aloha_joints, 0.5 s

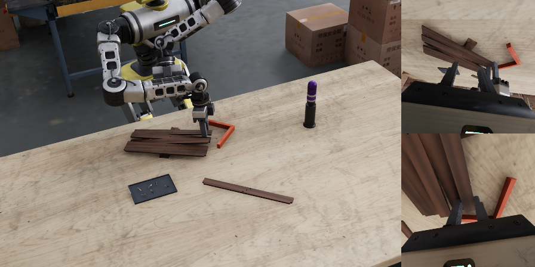R joints 73 29 -87 98 73 -84 27, 437 -79 38, 5 4 -100, -68 73 0, 28. L joints 113 -12 -109 123 61 -69 -64, 282 -123 131, 50 -29 -82, 50 87 0, 46. Torso joints 350. Base. Camera 1706 -931 1139, -68 44 -59, 59 81 -7
[1.980, -0.208, -1.908, 2.142, 1.060, -1.197, -1.120, 0.42, 1.271, 0.506, -1.514, 1.717, 1.267, -1.470, 0.465, 0.25, 0.350, 0.000, 0.000, 0.000]

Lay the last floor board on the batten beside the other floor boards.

[1.980, -0.208, -1.908, 2.142, 1.060, -1.197, -1.120, 0.42, 1.268, 0.511, -1.514, 1.719, 1.264, -1.466, 0.464, 0.14, 0.350, 0.000, 0.000, 0.000]
